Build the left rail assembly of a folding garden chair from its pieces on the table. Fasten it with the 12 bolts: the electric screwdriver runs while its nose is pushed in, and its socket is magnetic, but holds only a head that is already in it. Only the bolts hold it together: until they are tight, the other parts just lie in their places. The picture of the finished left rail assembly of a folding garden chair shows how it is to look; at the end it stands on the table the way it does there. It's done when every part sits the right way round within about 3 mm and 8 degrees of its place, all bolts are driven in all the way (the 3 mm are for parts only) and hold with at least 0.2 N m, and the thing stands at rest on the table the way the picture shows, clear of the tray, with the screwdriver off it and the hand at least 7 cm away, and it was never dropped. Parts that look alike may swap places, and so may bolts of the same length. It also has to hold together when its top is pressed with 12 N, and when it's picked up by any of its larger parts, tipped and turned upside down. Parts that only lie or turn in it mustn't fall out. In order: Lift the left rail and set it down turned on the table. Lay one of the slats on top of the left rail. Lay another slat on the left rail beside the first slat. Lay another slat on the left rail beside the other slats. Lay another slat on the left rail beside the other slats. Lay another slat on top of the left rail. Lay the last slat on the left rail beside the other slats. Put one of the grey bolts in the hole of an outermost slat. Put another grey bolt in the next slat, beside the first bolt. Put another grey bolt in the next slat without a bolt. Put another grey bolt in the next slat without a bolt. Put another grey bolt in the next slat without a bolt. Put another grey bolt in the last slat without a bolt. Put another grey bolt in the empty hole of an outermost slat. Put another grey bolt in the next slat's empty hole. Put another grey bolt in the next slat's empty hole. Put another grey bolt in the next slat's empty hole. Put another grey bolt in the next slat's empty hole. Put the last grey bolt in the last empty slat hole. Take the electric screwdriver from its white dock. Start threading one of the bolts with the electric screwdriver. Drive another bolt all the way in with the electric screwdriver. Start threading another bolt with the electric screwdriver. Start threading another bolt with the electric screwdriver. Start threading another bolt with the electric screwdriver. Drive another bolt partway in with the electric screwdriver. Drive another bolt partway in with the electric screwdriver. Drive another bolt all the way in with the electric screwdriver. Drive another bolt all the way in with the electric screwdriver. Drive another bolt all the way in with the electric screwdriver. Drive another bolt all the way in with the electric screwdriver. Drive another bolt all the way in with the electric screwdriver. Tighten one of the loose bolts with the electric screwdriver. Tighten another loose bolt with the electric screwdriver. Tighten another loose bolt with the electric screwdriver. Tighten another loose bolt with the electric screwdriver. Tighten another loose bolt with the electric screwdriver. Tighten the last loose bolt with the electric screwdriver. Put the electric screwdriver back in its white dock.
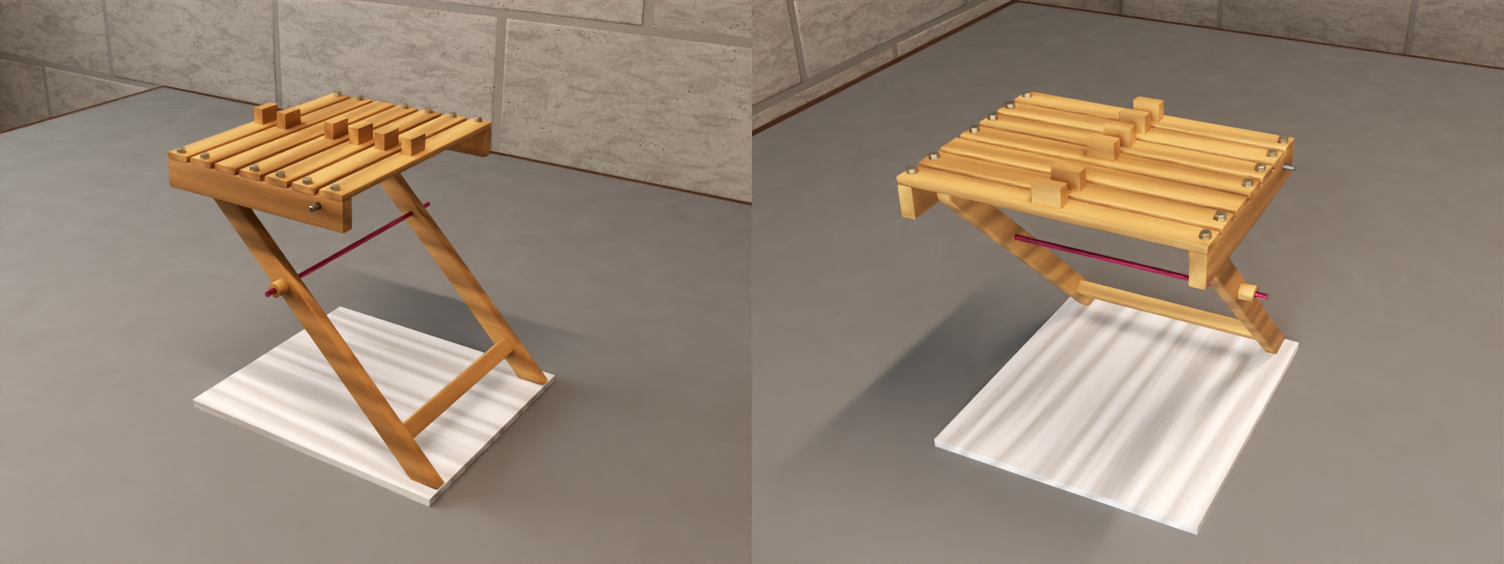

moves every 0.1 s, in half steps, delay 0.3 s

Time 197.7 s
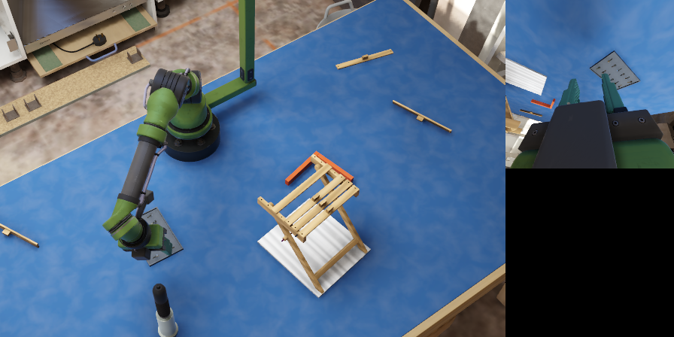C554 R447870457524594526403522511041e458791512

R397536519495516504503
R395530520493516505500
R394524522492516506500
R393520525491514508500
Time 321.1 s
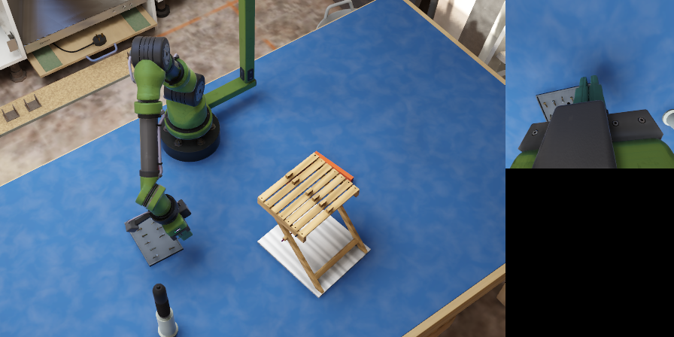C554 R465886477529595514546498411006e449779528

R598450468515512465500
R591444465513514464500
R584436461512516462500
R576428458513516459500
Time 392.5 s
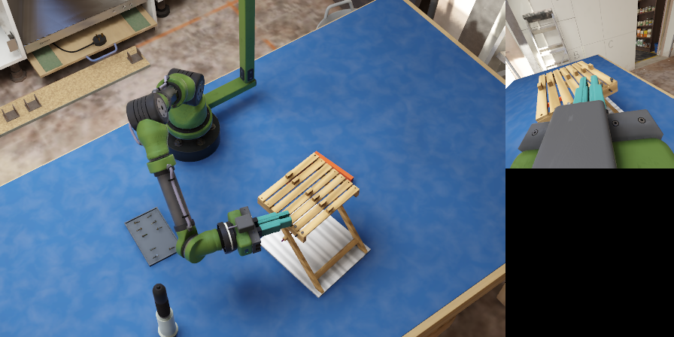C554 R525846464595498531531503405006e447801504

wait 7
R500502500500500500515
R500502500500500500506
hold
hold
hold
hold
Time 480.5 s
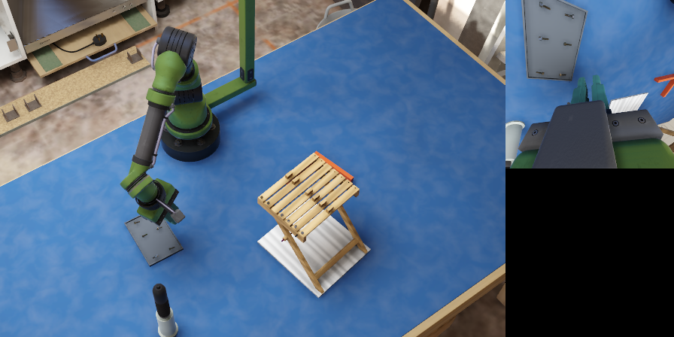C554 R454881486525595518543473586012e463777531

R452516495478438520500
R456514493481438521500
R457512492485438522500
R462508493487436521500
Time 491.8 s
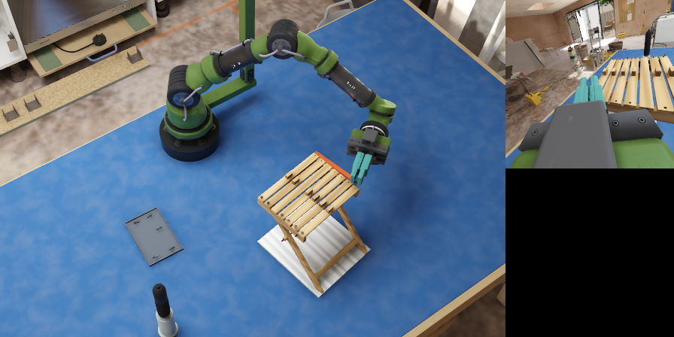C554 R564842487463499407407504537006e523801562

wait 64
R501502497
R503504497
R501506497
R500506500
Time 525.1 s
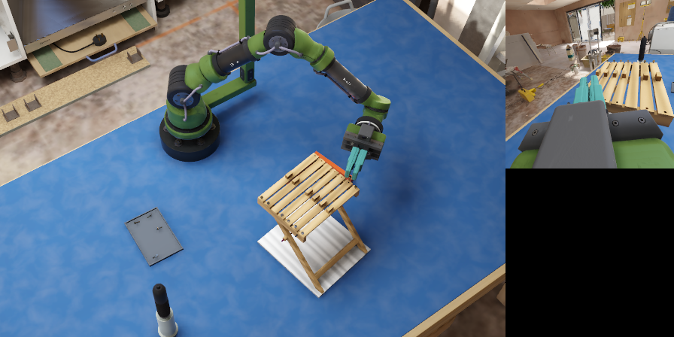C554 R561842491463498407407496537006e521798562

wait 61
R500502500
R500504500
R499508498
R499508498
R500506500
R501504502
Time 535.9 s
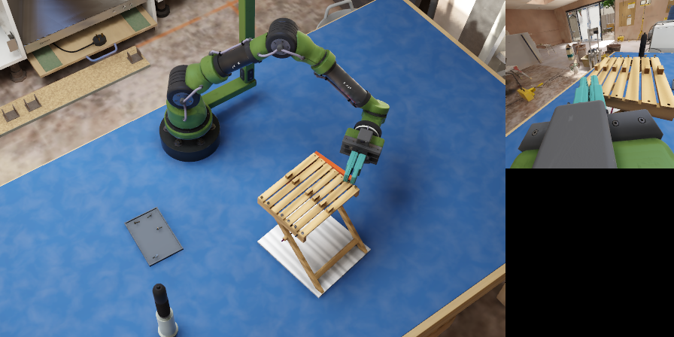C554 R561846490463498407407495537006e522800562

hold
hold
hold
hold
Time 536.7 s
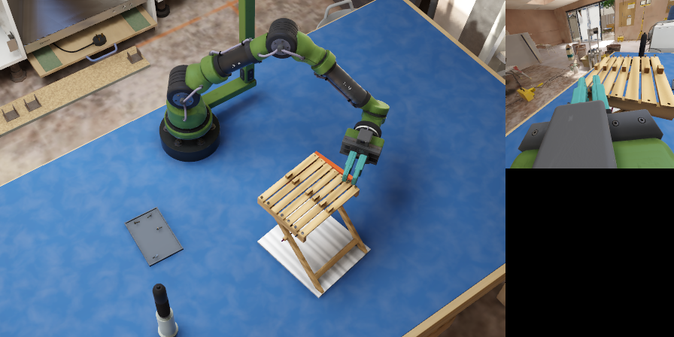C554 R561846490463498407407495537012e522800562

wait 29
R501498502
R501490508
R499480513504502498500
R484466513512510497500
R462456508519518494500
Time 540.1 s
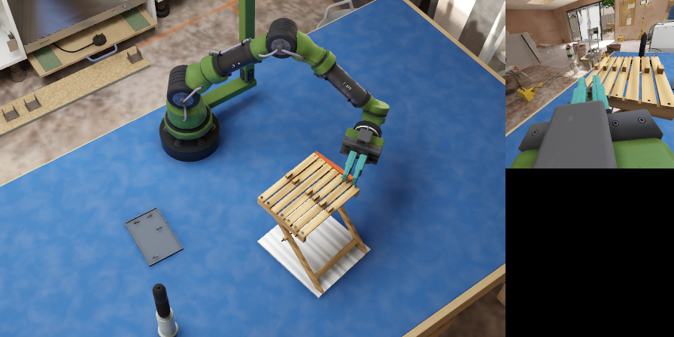C554 R561846490463498407407495537012e522800562

R434458489529526492500
R412466473538532492500
R401474469544532490500
R398480472545528489500
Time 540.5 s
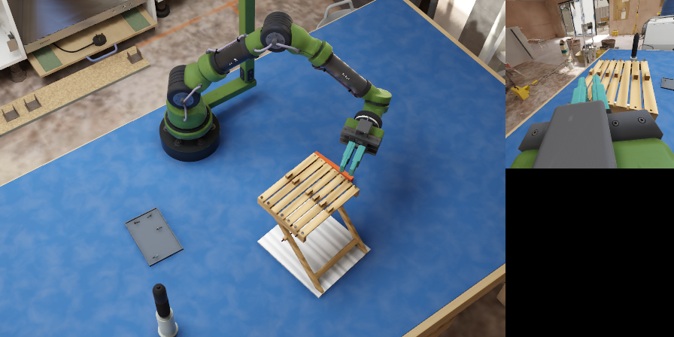C554 R557839493457506410410495542012e518795562

R397486473544524490500
R396494471542522491500
R397504469539518490500
R398512470537514490500
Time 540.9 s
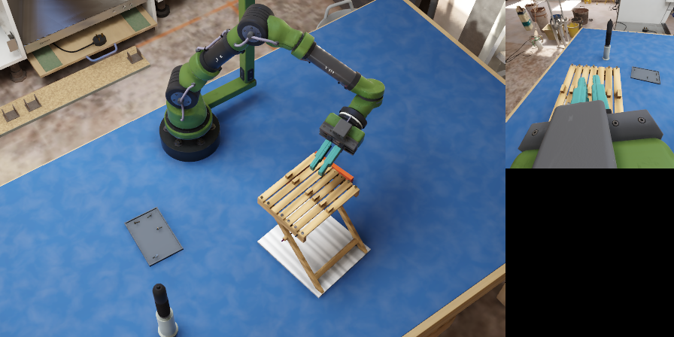C554 R537833487441535428420485558012e505784556

R397518475534512492500
R399526479532510493500
R400534480530510494500
R401540482527508492500
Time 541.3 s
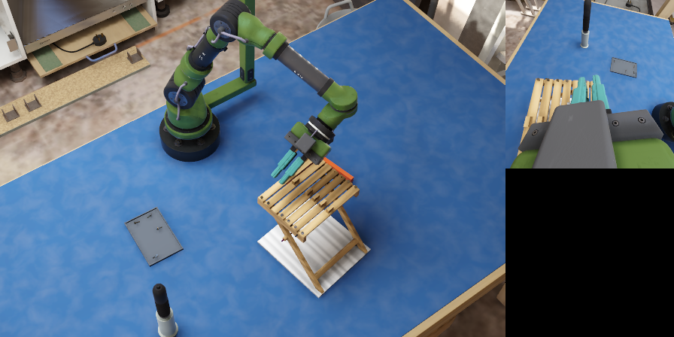C554 R515833481436558450427473562012e491777551

R405548487524508490500
R410554493523508488500
R413560501520510485500
R416566508518510481500
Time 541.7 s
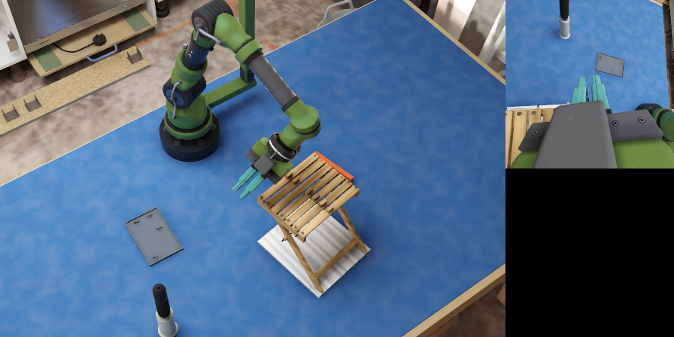C554 R493840476437571469429463560012e481774549

R421574515516512478500
R427578519513514475500
R435582522507518471500
R441584524503520466500
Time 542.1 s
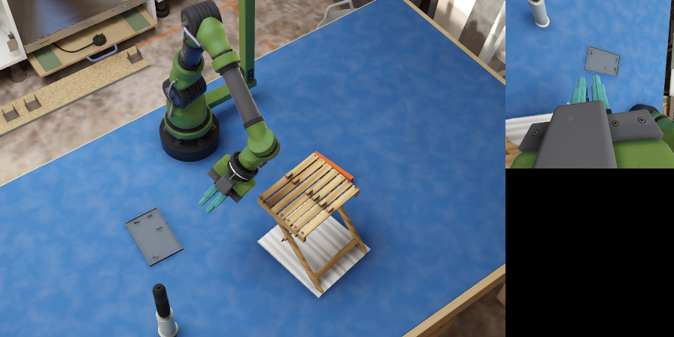C554 R474853476444581485429462559012e475773547

R441582524497522464500
R437576525491526465500
R431566526485528470500
R430560524481526478500
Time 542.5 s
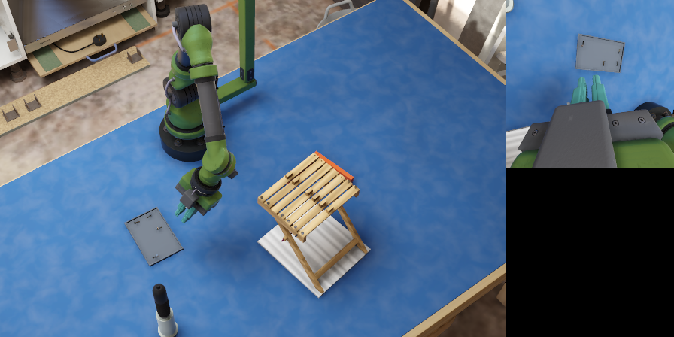C554 R460871481461592496430473566012e471773545

R443558520484518487500
R461554515489512494500
R481542506
R494528502
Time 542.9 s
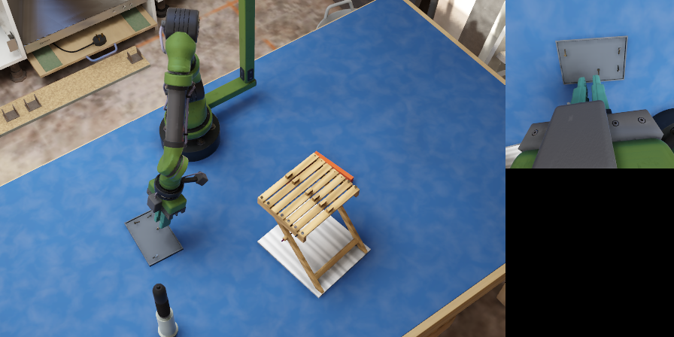C554 R445886486482598493440495580012e465773542

R500514500
hold
hold
hold
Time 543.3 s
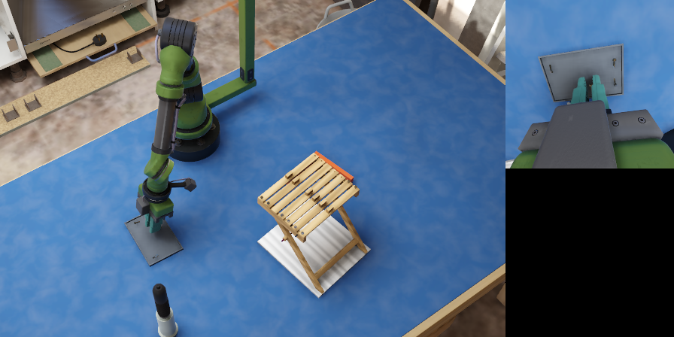C554 R440895488484598489445500583012e464775536

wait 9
R500502500
R502508499500502500500
R502512499
R500514500
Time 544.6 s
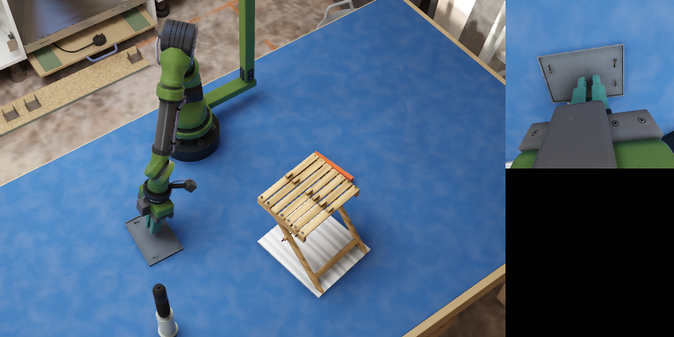C554 R440896488484598489445500583012e464775535

R498514501
R500510500
R500506500
hold
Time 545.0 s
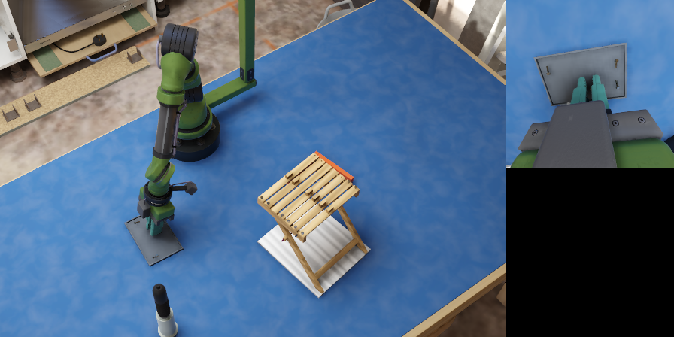C554 R440898488484598489445500584012e465776533

R500502500500500500488
hold
hold
hold
hold
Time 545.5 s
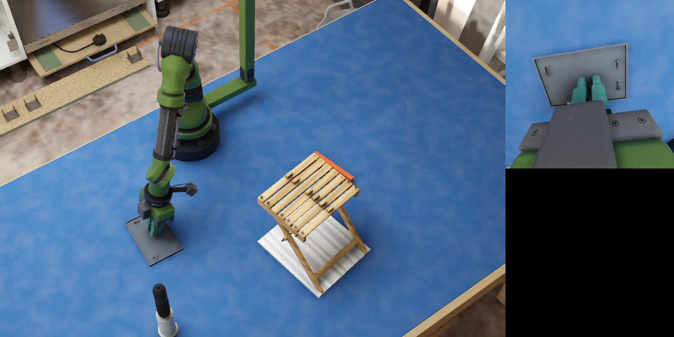C554 R440899488484598489445500584012e465777532

R500502500
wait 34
R500500500
R500490500
R503476501
R511454500503496503500
R521440498509488507500
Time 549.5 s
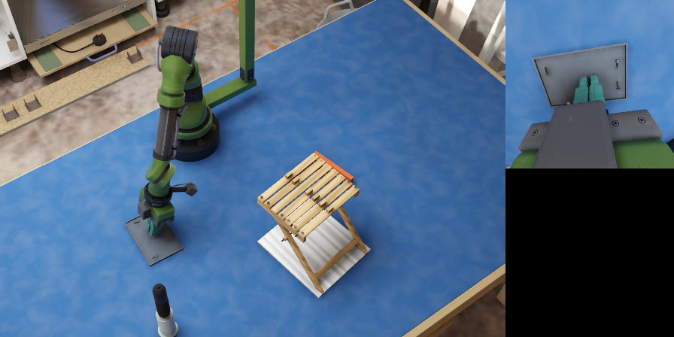C554 R440899488484598489445500584006e465777532

R546440495519472518500
R566444497529462531500
R569436509533464545500
R560422522528474553500
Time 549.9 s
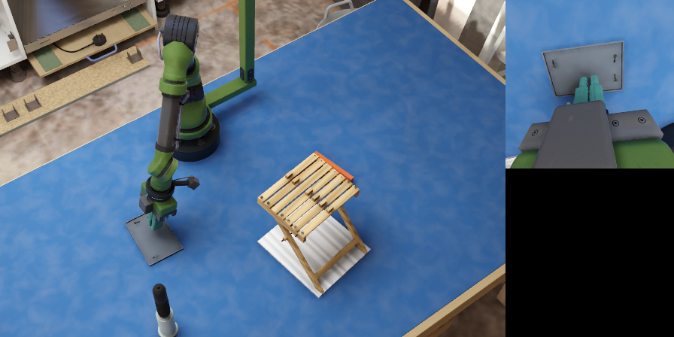C554 R443891488482598491442497581006e465774540

R550410529514486557500
R544404531501494556500
R548406529489498550500
R556410528483496542500
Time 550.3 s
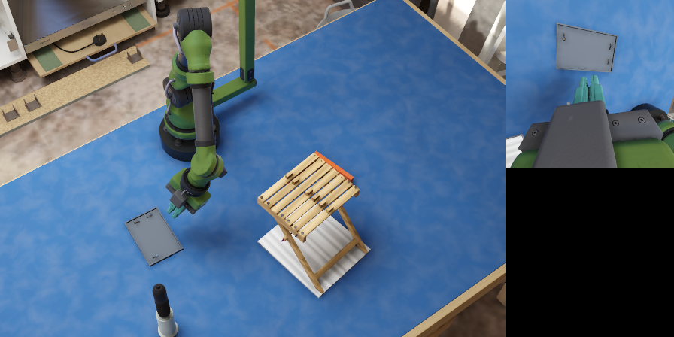C554 R456876490454589503431462561006e473773545

R569418522479492533500
R581426515478488525500
R592440510479480518500
R599450507479474511500
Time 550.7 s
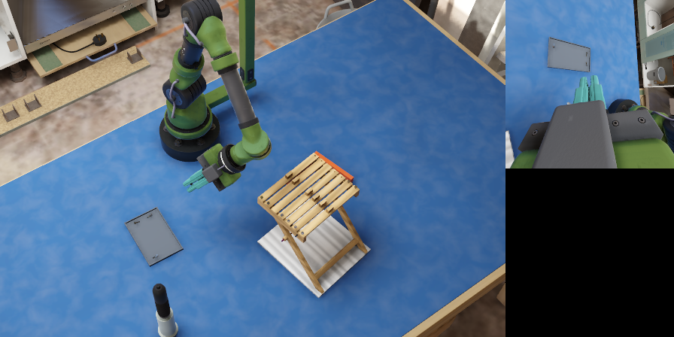C554 R467856496426567496446443562006e476772551

R604460503479470507500
R608466499480468504500
R612474497480466504500
R613478494477466503500
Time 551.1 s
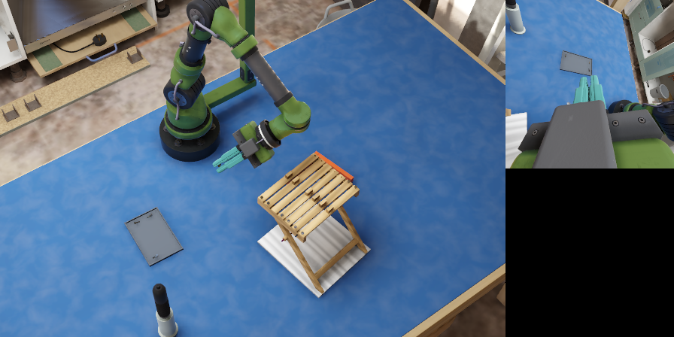C554 R485843498420554475444446563006e480772555

R612482492472466501500e546518502
R613488490467466499500
R614492487460468498500
R618496486454470494500
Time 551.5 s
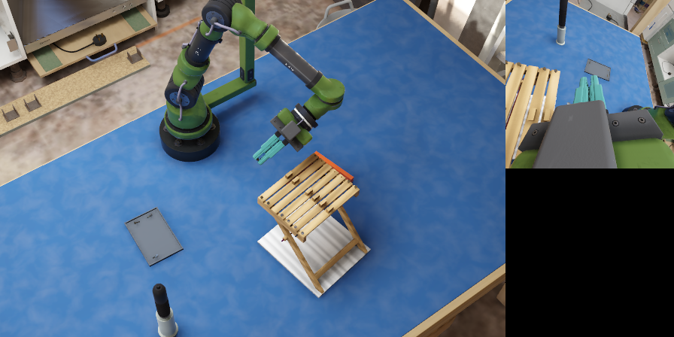C554 R509836498427546449431454556006e489775557

R617502488448470490500
R614508492444470487500
R598518494448472486500
R575528498459476485500
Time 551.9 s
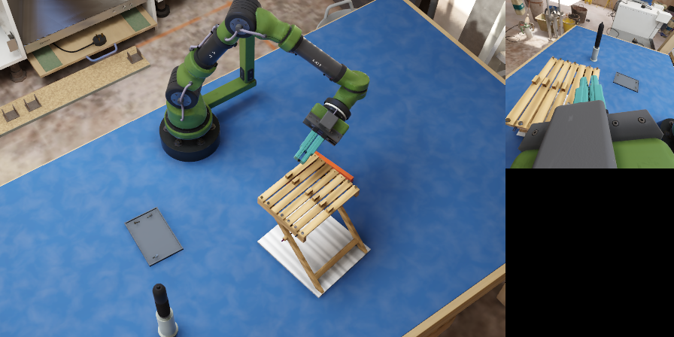C554 R534834496443528423419470550006e501781558

R543530499476484491500
R516528497490494498500
R504516498
hold
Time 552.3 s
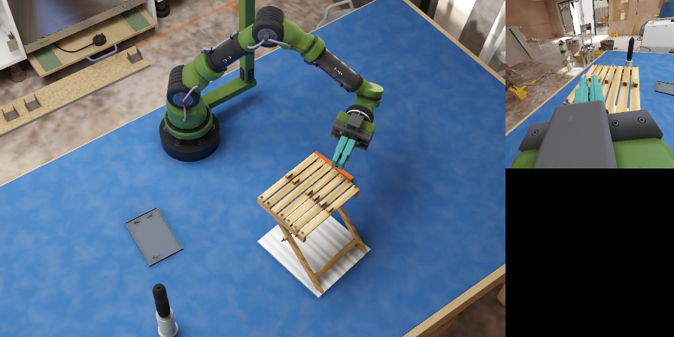C554 R555838495461502408408496539006e515792562

R500500500
hold
hold
hold
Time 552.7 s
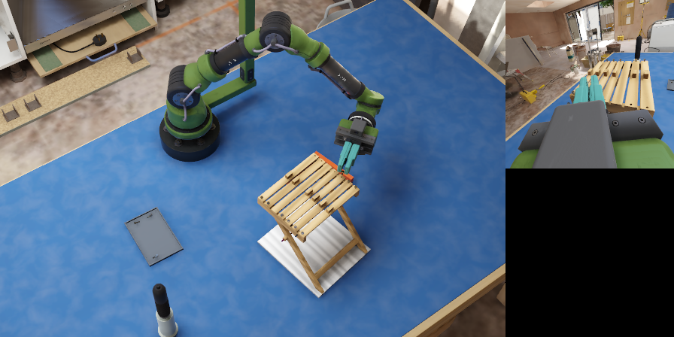C554 R557841495463498407407499537006e518795562

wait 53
R499504498
R499506498
R500508500
R500506500
R500504500
R500504500
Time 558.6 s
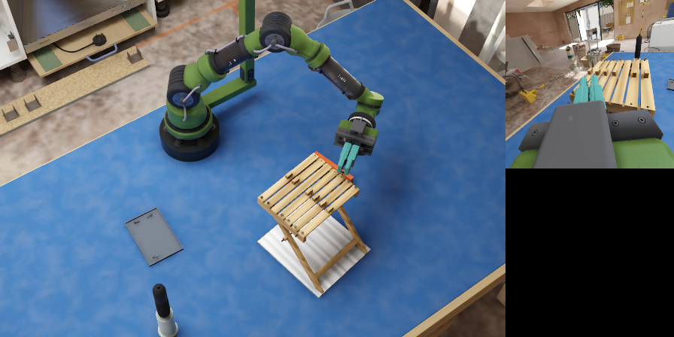C554 R557842494463498407407499537006e519795562

hold
R500502500
R500502500
hold
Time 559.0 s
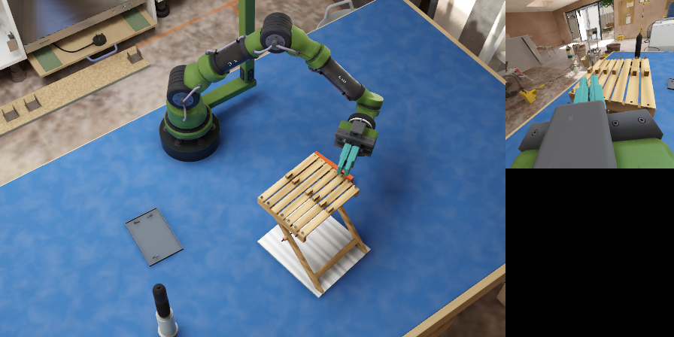C554 R557843494463499407407499537006e519796562

R500502500
hold
R500502500
hold
hold
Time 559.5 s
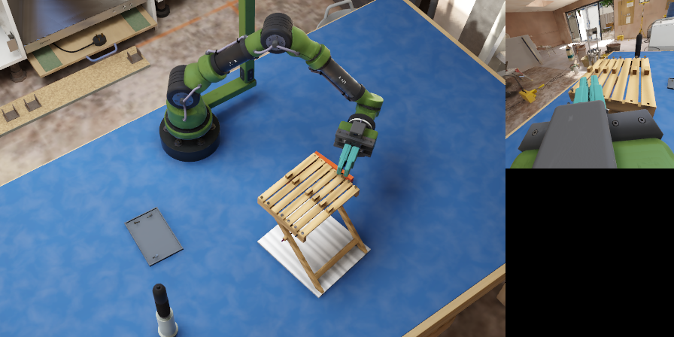C554 R557844494463499407407499537006e519796562

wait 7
R500502500
R500504500
R500504500
R500504500
hold
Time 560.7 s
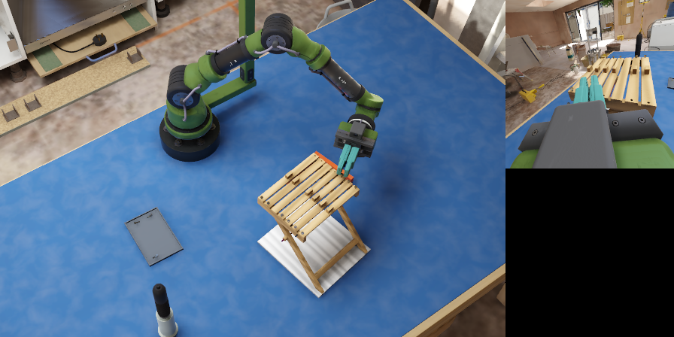C554 R557844494463499407407499537006e519796562

R500502500
R500502500
hold
R500502500
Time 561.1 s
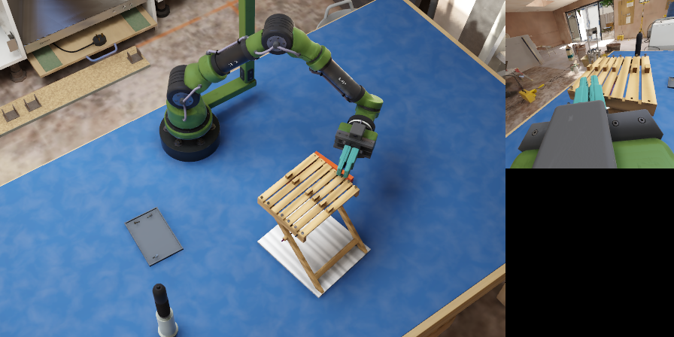C554 R557845494463499407407499537006e520797561

hold
R500502500
R500502500
hold
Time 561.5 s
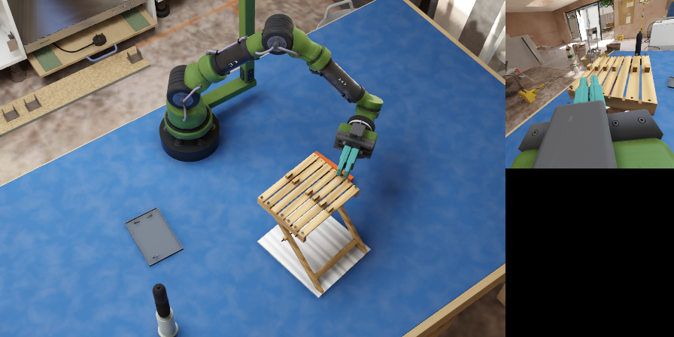C554 R557845494463498407407499537006e520797561

hold
hold
hold
hold
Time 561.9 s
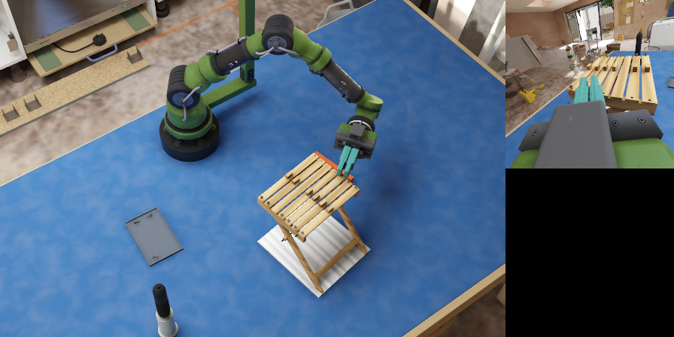C554 R557845494463498407407499537006e520797561

hold
hold
hold
hold
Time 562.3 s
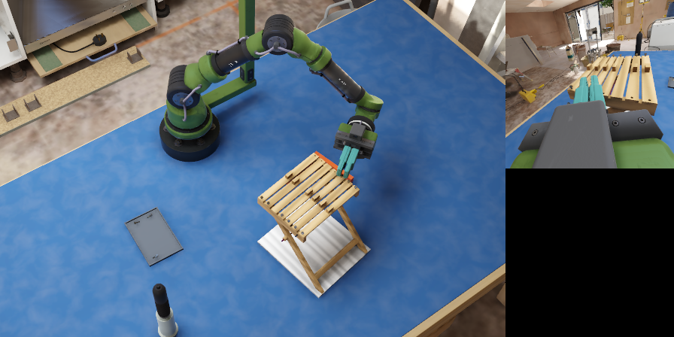C554 R557845494463498407407499537006e520797561

hold
R500502500500500500514
R500502500500500500506
hold
hold
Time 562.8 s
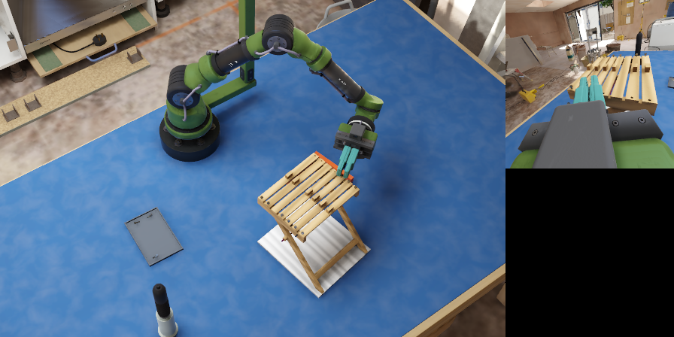C554 R557845494463498407407499537006e520797561

hold
hold
hold
hold
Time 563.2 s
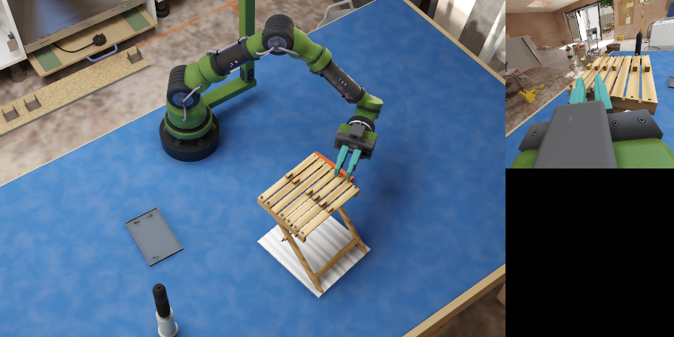C554 R557846494463498407407499537012e520797561

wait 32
R501498502
R504492509
R499482518502502499500
R478470529508508499500
R451464537513516499500e461458500
R420472533517524499500
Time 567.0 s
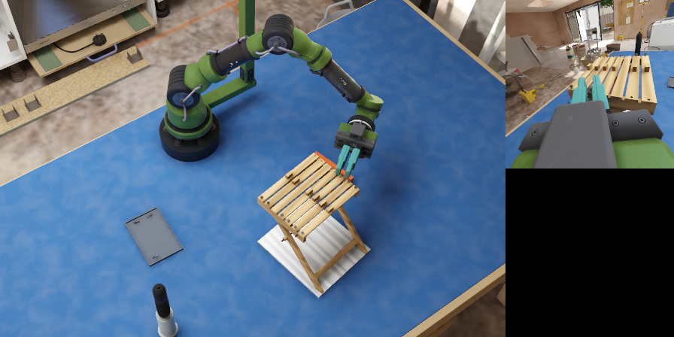C554 R557845495463498407407499537012e520797562

R396482526521530498500
R384488524520536496500
R382494525520540496500
R382502525519542494500
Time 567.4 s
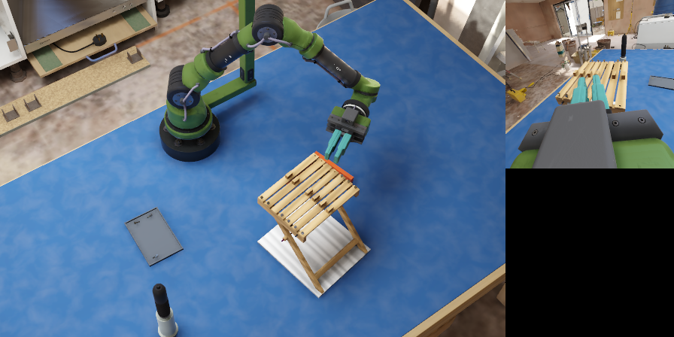C554 R547838502454506412411496546012e512789562

R380508526517546493500
R381512528515554494500
R383518531512560493500
R388522534509564490500
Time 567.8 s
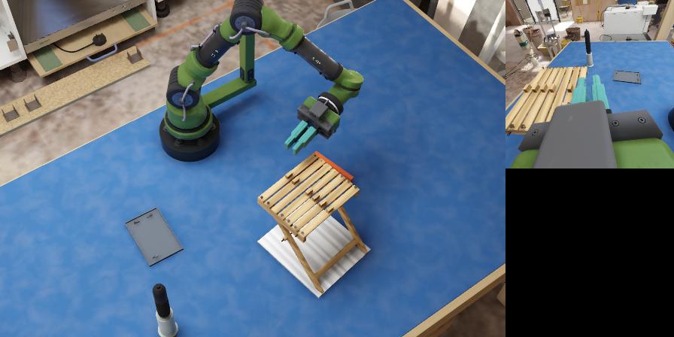C554 R523837507433520429426490567012e500780561

R395524535506568489500
R409524535502570490500
R423524534499570492500
R436524532495570493500
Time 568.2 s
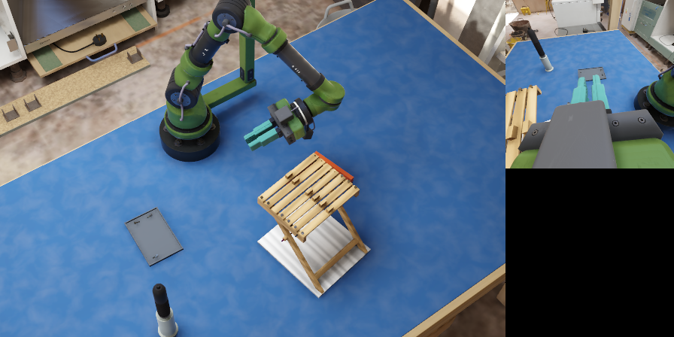C554 R498840513412530464459487590012e492776558

R446524530493570494500
R456522524489568496500
R464522513484568498500
R471522504480566500500
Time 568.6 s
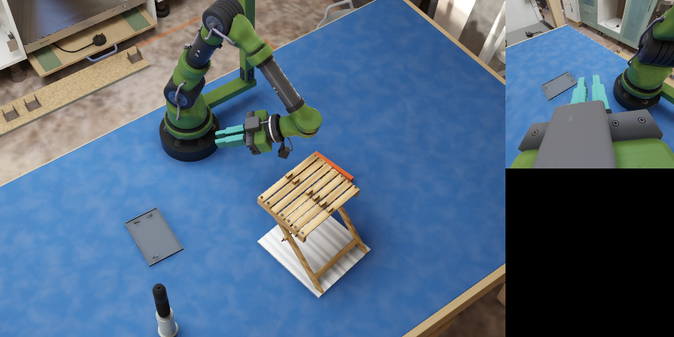C554 R481846521408536511508489599012e488775552

R473522492476564500500
R472522475472562501500
R466522456467558505500
R455518432465546509500
